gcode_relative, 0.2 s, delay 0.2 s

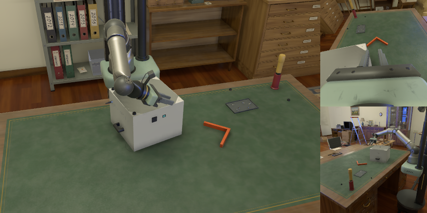R 681 82 239, -8 87 -49, 100 9 0, 26. Base. Camera 1853 -318 1065, -79 24 -57, 28 96 2

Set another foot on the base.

M100 (base) -0.3 61.7 0.0
